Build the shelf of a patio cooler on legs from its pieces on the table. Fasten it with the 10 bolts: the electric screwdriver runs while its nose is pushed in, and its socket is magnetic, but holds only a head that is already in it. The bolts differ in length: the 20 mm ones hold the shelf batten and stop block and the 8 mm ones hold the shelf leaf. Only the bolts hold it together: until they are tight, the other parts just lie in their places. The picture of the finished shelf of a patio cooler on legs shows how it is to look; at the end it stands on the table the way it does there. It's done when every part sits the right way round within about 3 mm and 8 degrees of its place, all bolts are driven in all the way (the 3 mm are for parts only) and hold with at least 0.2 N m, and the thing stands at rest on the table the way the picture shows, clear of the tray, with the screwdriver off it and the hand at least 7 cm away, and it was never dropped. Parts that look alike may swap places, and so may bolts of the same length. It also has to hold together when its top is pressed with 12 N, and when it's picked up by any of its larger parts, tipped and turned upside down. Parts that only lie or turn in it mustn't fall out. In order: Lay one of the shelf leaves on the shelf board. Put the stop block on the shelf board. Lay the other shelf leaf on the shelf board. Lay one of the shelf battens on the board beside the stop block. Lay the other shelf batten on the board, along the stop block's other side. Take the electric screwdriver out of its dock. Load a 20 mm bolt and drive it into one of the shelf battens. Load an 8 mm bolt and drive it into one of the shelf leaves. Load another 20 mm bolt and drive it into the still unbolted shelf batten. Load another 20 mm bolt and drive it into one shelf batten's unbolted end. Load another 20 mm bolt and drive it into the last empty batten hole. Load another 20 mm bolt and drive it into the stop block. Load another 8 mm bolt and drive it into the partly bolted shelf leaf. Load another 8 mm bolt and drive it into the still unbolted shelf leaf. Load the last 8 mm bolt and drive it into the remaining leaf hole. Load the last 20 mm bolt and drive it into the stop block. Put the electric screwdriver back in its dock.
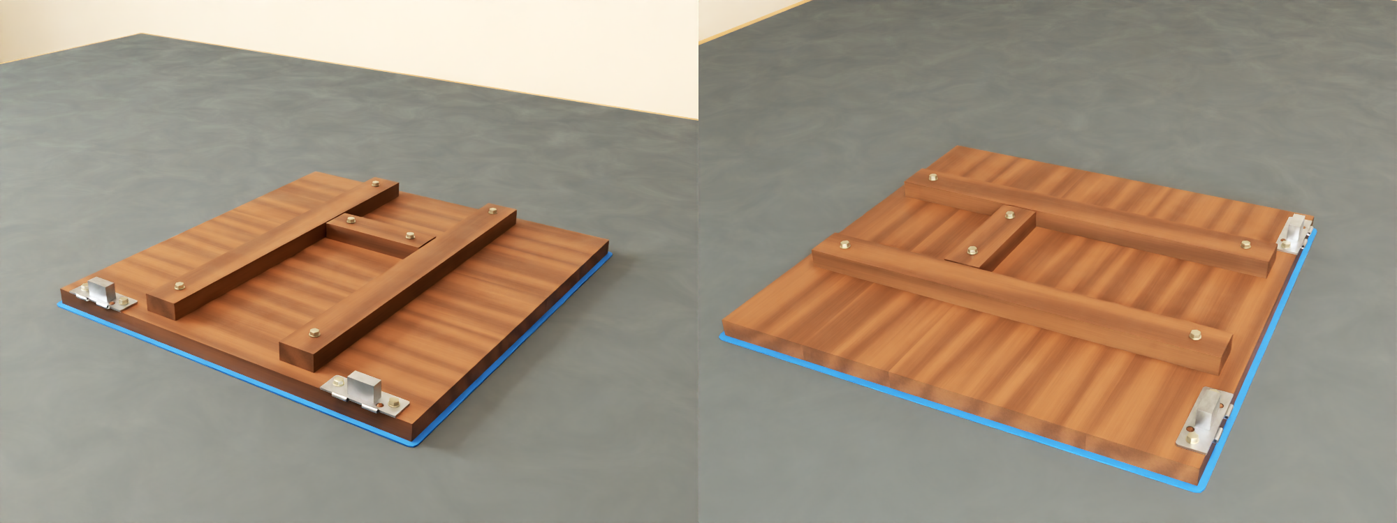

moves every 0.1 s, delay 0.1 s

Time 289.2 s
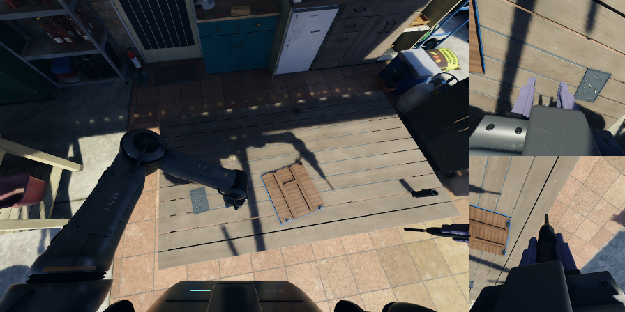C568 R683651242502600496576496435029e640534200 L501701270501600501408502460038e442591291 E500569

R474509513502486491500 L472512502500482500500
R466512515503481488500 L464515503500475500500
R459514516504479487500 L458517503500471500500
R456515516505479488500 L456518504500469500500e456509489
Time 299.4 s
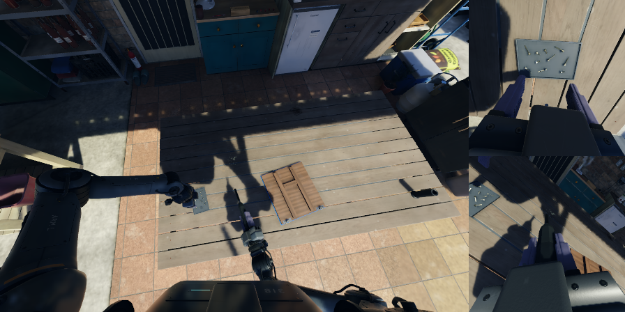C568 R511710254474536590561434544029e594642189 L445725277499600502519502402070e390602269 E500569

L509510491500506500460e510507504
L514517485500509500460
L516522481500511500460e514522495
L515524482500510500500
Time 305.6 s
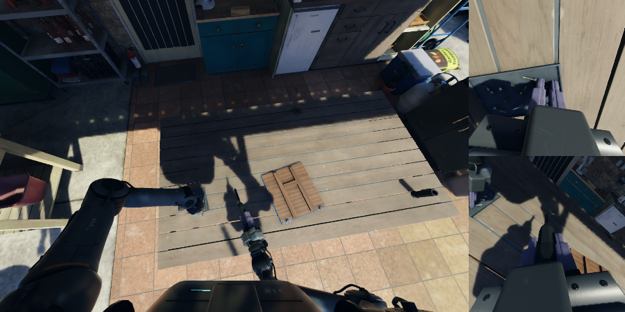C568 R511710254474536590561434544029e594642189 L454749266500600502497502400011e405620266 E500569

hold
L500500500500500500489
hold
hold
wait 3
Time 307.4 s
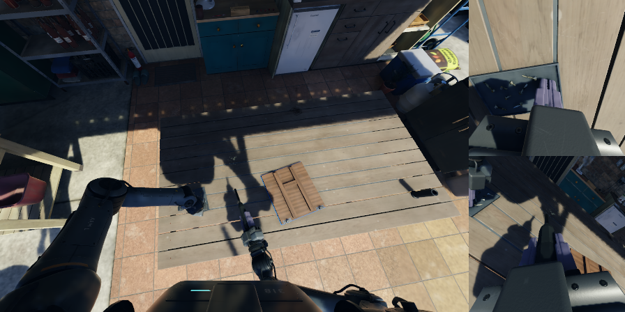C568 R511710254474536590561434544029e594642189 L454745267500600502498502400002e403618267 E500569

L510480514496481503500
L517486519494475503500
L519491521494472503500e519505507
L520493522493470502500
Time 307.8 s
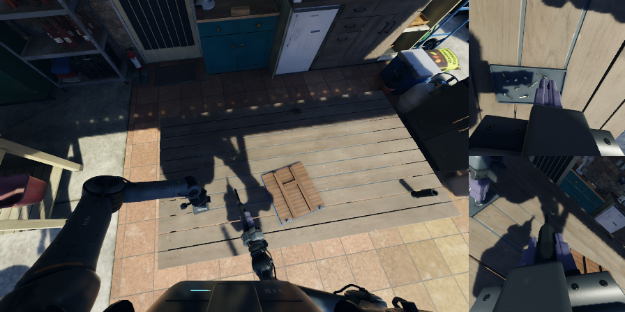C568 R511710254474536590561434544029e594643189 L460738275496600494533495406002e407618269 E500569

L521494523493470501500
L520494522493470501500
L520494522493470500500
L520494524493470499500
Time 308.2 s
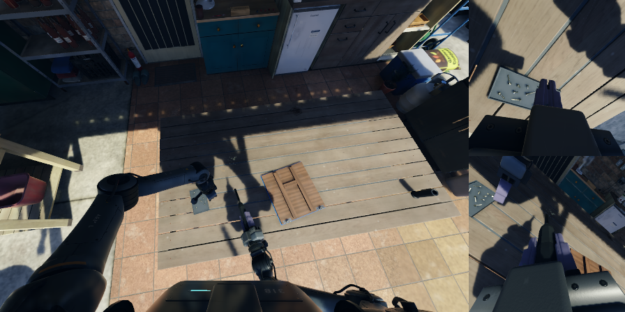C568 R511710254474536590561434544029e594642189 L468735285501598482572487432002e415621270 E500569

L521493524493470498500
L522493524494470497500e517501504
R500500501 L522494524494470497500
R498502507 L523494526495470496500
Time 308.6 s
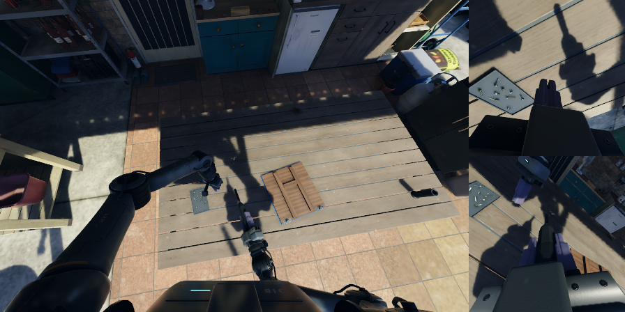C568 R511710255474536590561434544029e594642189 L477733296515596475594479473002e423622272 E500569

R495506515 L523495525495470495500
R492509523 L522496526496470494500
R491510527 L521496526496470494500
R493509522 L520495524497472494500
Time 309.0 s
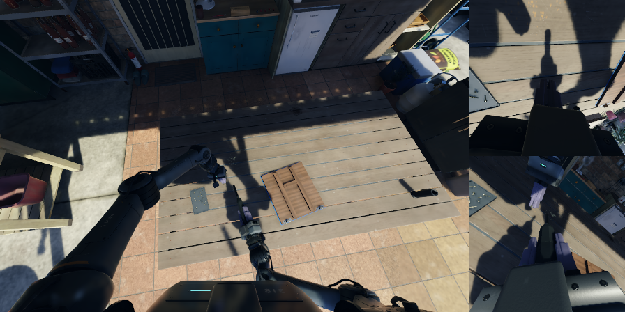C568 R508714264474535590561434544029e589645194 L486731307533592479594471520002e428624271 E500569

R495506516 L519495522498476495500
R498502508 L515500514499483496500
L511505508500490497500
L506506503
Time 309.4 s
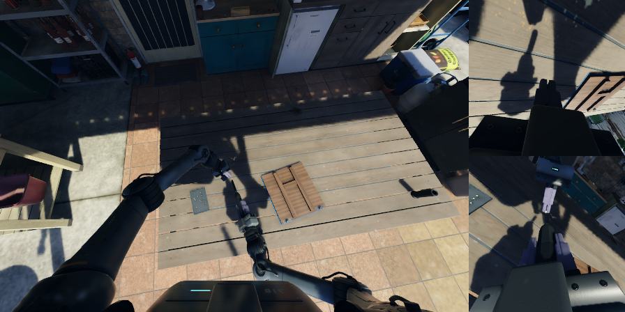C568 R507716268474536590561434544029e587646196 L492731313543589488583466545002e430627269 E500569

L503502501500499500500
L500500501
hold
hold
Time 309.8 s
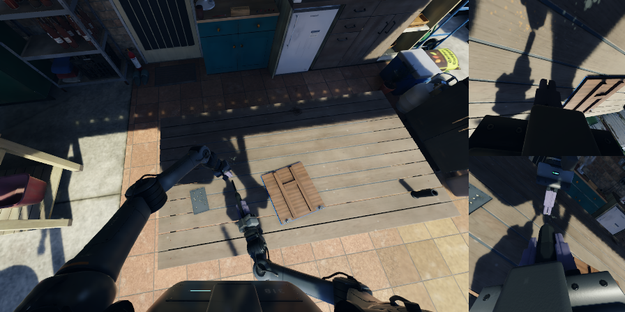C568 R507716268474536590561434544029e587646196 L493732313543589488582466546002e431627269 E500569

R500500500
hold
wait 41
L501497495
L502494489
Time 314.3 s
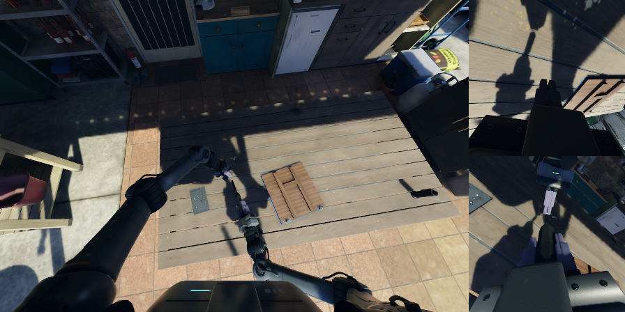C568 R507716268474536590561434544029e587646196 L493731313543589488582466546002e430627268 E500569

L501495489
L501497493
L501498496
L500499498
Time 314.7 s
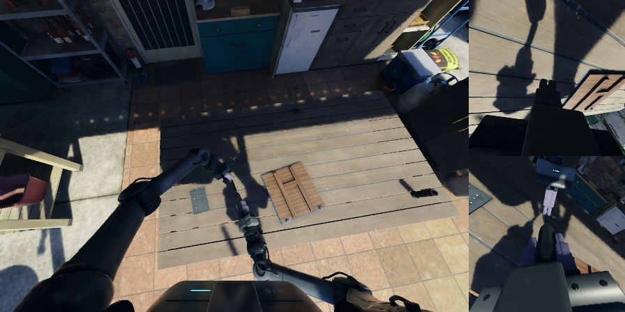C568 R507716268474536590561434544029e587646196 L494730309543589488582466546002e425628266 E500569

hold
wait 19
L501499500
hold
L501499499
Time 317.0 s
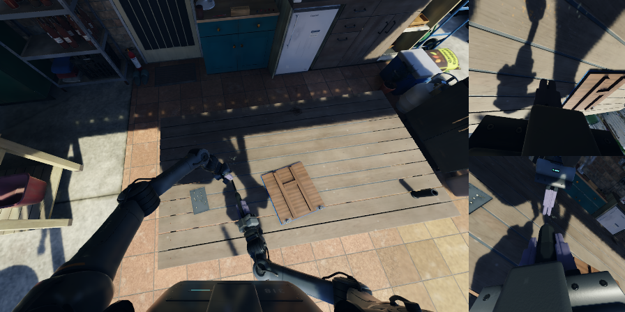C568 R507716268474536590561434544029e587646196 L494729309543589488582466546002e425628266 E500569

L501499498
L501499497
L502499496
L502499495
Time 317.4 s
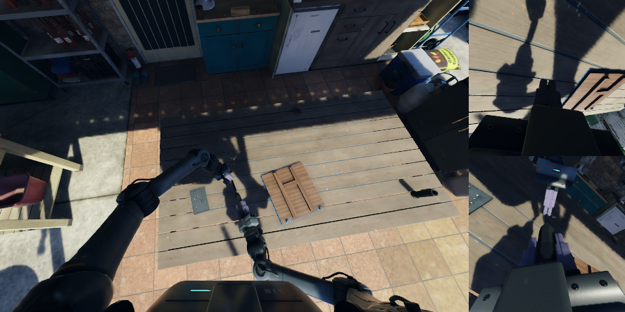C568 R507716268474536590561434544029e587646196 L494729308543590489582466546002e424629265 E500569

L502499495e497499501
hold
R499499503499502504500
R499500503495506516500
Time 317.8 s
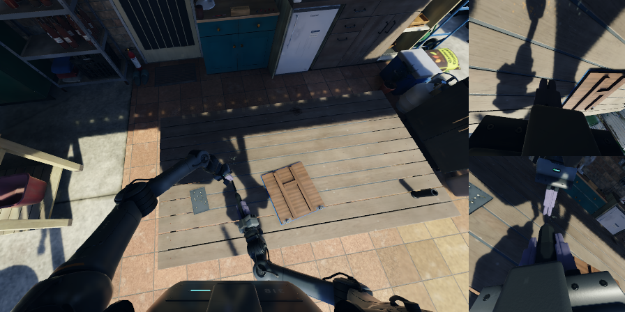C568 R507716267474536590561434544029e588646195 L494729308543590489582466546002e423628265 E500569

R499500503491511527500
R500500504488514536500e497500492
R500500504486516541500
R500500504486517542500
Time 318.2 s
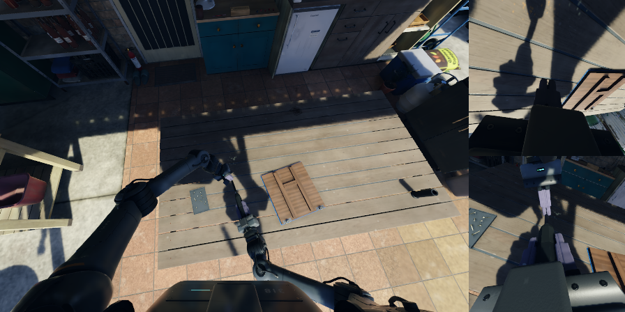C568 R506715267474537589586467539029e587646192 L494729308543590489582466546002e423628265 E500569

R500500503486518543500
R499500502485517543500
R499500503486516540500e495498490
R499500503489513534500
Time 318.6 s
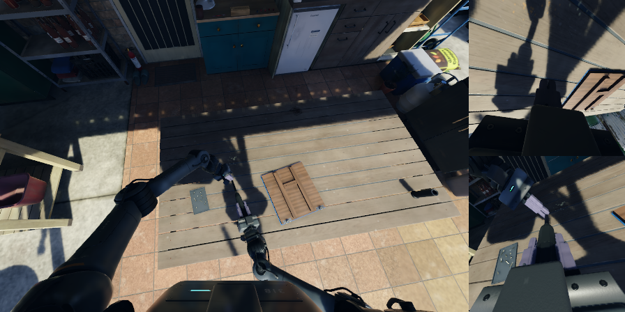C568 R505713268471539588591540512029e584644184 L494729308543590489582466546001e423628265 E500569

R499500503492509525500
R499499502496505513500
hold
R499500503500500501500
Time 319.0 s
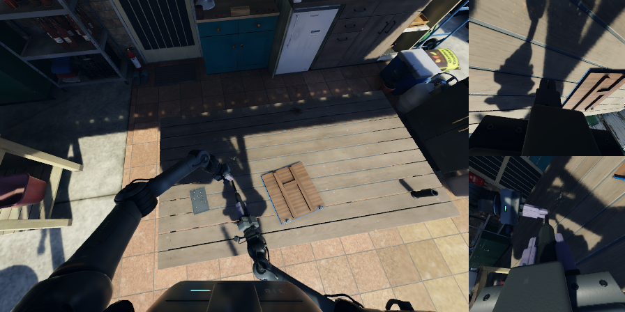C568 R506712268471539587575566496029e583644182 L494729308543590489582466546001e423628265 E500569

hold
hold
hold
hold
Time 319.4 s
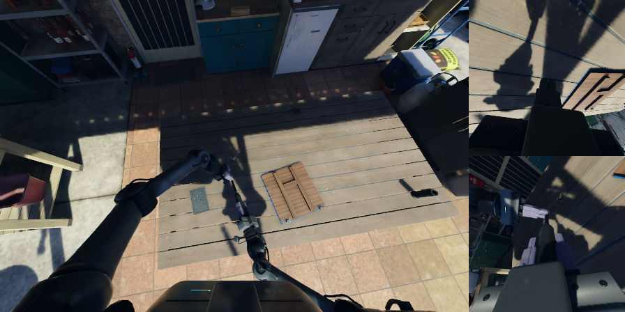C568 R506712268470539587575566496029e583644182 L494729308543590489582466546001e423628265 E500569

hold
hold
hold
hold
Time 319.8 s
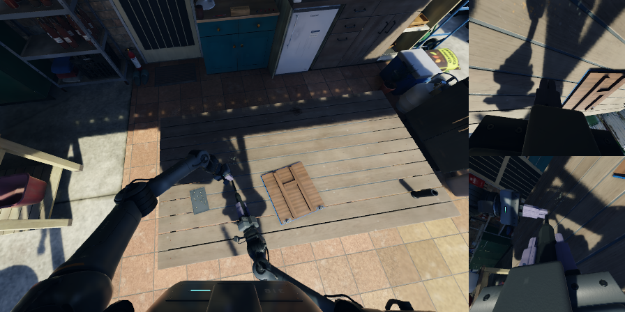C568 R506712268470539587575566496029e583644182 L494729308543590489582466546001e423628265 E500569

hold
hold
hold
hold
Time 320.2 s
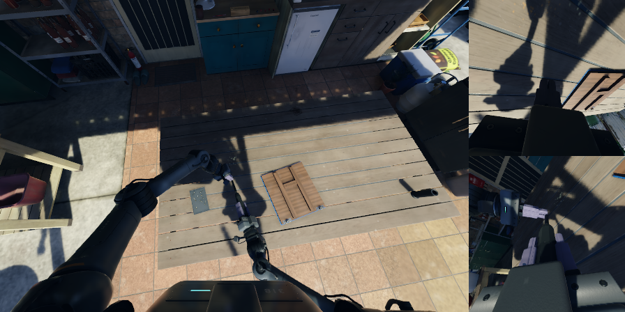C568 R506712269470539587575566496029e583644182 L494729308543590489582466546001e423628265 E500569

hold
hold
hold
L501501502
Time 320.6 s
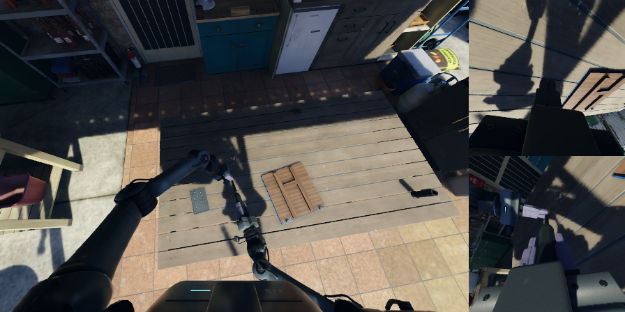C568 R506712269470539587575566496029e583644182 L494729308543590489582466546002e423628265 E500569

L499504508
R499499502501497496500 L497506512
R500500500501495489500 L497506511
R500500499501492483500 L498504506
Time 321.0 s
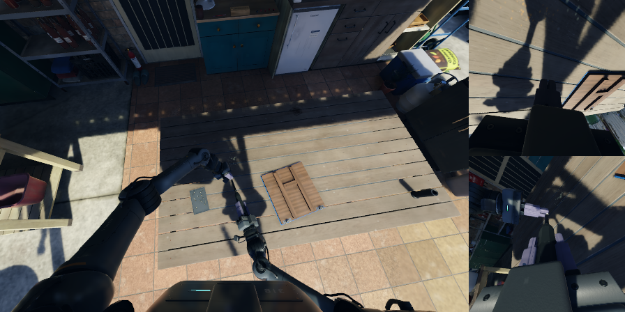C568 R505712269470540587579562499029e584644183 L493731311543589488582466546002e429627268 E500569

R499500499502489477500 L499502503
R500500501504488474500
R501500501505488473500
R501500500506487473500
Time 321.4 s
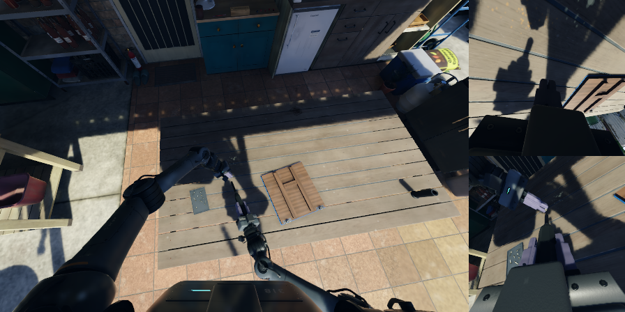C568 R505714269472548583594530515029e587644187 L493732312543589488582466546002e430627268 E500569

R500499500508487473500e504502513
R500499501509487473500
R500499502510487473500 L500500500
R500499501512487474500
